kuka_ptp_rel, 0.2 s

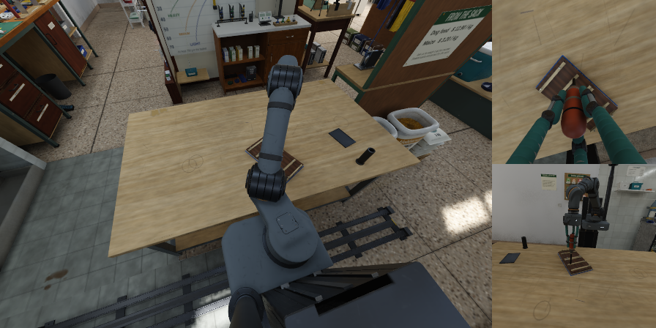R joints -9 38 43 75 -20 73 109, 604 -194 174, 1 0 -100, 37 -93 0, 33. Torso joints 743. Base. Camera 7 149 805, 54 -16 -83, -29 -96 0

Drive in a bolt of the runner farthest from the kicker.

GRIP(0.0)
